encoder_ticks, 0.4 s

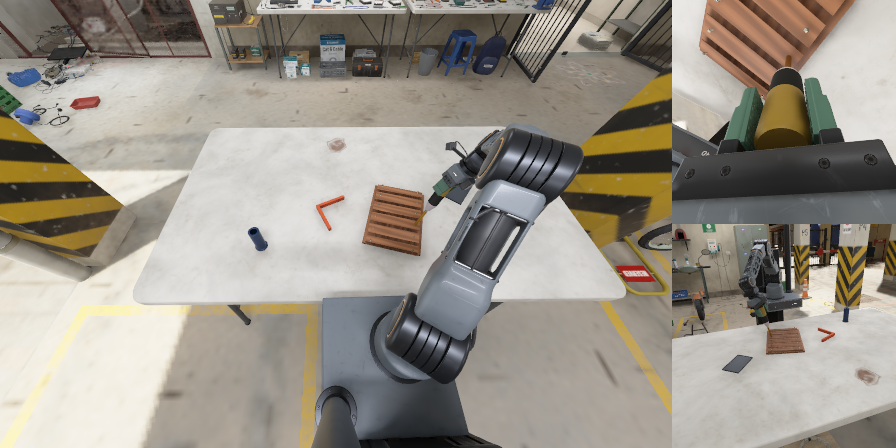R joints 33 41 84 23 65 110, 522 -215 202, 8 36 -93, 45 -85 -29, 38. Torso joints 518. Base. Camera 10 165 773, 55 -2 -83, -3 -100 0
2419,2510,2999,2309,2788,3304,38,518,0,0,2048

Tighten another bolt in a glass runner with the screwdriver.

2449,2599,2858,2323,2915,3308,28,519,0,0,2048
